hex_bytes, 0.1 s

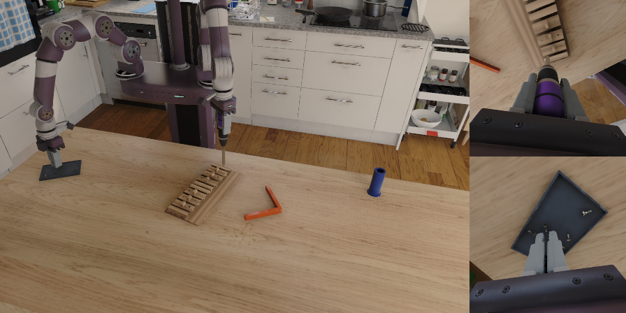R -704 841 1135, -3 100 -6, 87 0 -50, 8. L -43 664 1104, -1 100 -1, -52 0 85, 36. Base. Camera 876, 0 58 81, 100 0 0

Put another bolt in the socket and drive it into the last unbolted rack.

80580482180280281FE7D8187E9836800800800BA2800800800
